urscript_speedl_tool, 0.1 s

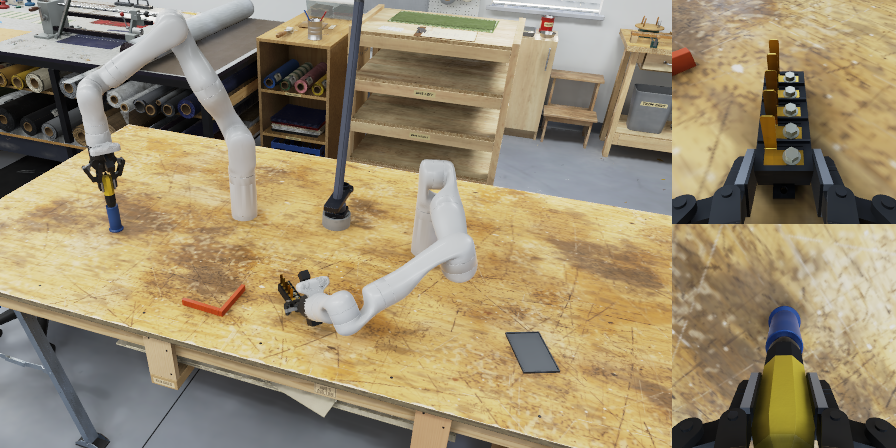R -722 900 1675, -2 100 3, -82 0 -58, 31. L -76 1053 1277, -40 53 75, 88 1 47, 36. Camera 1078, 2 53 85, 100 -3 0

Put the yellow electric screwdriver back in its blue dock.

speedl(in_tool([0.000, 0.000, 0.000, 0.00, 0.00, 0.00]), a=5) # right
rq_move(90) # right
speedl(in_tool([0.000, 0.000, 0.000, 0.00, 0.00, 0.00]), a=5) # left
rq_move(92) # left
